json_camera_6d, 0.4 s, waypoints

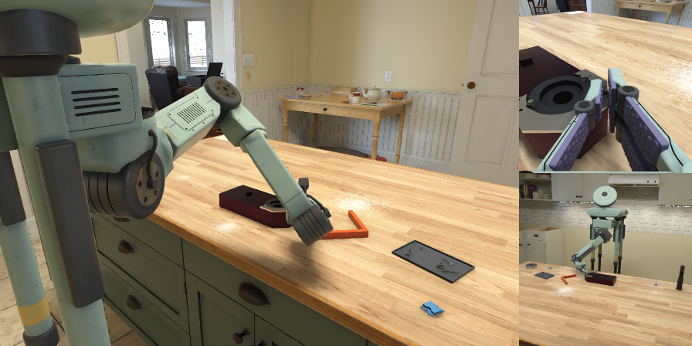R 106 80 1002, -2 -13 99, 100 -2 2, 5. Base. Camera 1222, -1 -95 -32
{"arm": {"position": [0.106, 0.080, 1.002], "rotation": [-0.018, -0.992, -0.129, 1.000, -0.021, 0.022], "gripper": 0.005}, "base": [0.000, 0.000, 0.000]}

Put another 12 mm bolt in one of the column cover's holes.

{"arm": {"position": [0.106, 0.073, 0.999], "rotation": [-0.018, -0.992, -0.128, 0.999, -0.021, 0.024], "gripper": 0.000}, "base": [0.000, 0.000, 0.000]}
